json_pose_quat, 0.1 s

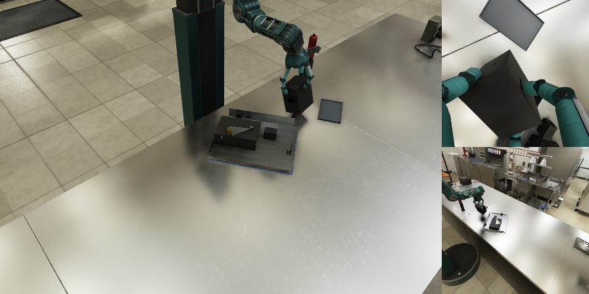R 494 20 145, 29 9 -95, 57 -82 9, 83, tips 0 -62 152, 17 10 152, -58 34 152. Base. Camera 1154 -1002 932, -54 48 -69, 67 74 0
{"arm": {"position": [0.494, 0.020, 0.145], "rotation": [0.001, -0.941, -0.301, -0.153], "gripper": 0.083, "thumb": [0.000, -0.062, 0.152], "index": [0.017, 0.010, 0.152], "middle": [-0.058, 0.034, 0.152]}, "base": [0.000, 0.000, 0.000]}

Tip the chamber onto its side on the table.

{"arm": {"position": [0.505, 0.024, 0.138], "rotation": [-0.002, -0.957, -0.279, -0.077], "gripper": 0.068, "thumb": [0.000, -0.030, 0.148], "index": [-0.014, 0.000, 0.133], "middle": [-0.013, 0.015, 0.145]}}
